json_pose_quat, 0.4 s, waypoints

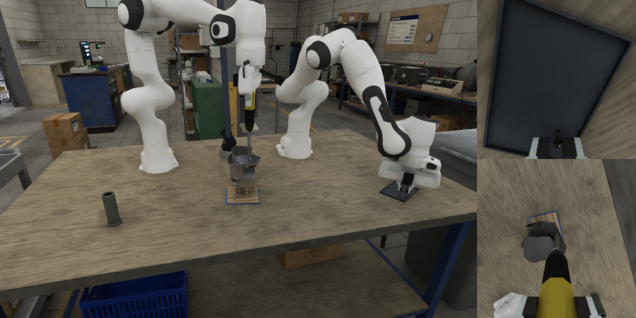R 466 -11 1148, 0 0 -100, 90 -43 0, 30. L 555 591 791, 0 -1 -100, 70 71 -1, 11. Camera 1310 -239 1325, -89 20 -40, 22 98 -1
{"right": {"position": [0.466, -0.011, 1.148], "rotation": [0.001, -0.845, -0.535, -0.001], "gripper": 0.030}, "left": {"position": [0.555, 0.591, 0.791], "rotation": [0.000, 0.378, 0.926, -0.003], "gripper": 0.011}}

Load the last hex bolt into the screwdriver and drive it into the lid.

{"right": {"position": [0.466, -0.010, 1.139], "rotation": [0.003, -0.846, -0.534, -0.003], "gripper": 0.000}, "left": {"position": [0.556, 0.592, 0.778]}}
